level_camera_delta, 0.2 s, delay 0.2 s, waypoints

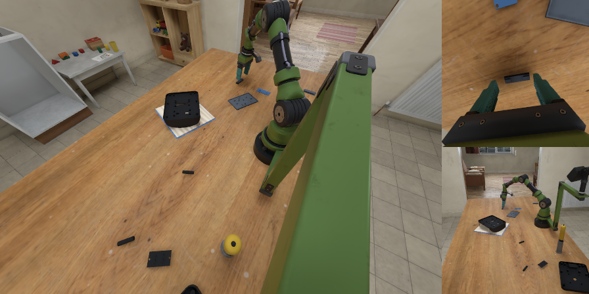R 136 485 916, -8 99 7, -64 0 -77, 74. Camera 537, 0 81 59, 100 0 0

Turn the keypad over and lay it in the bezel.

R498526498500499500500
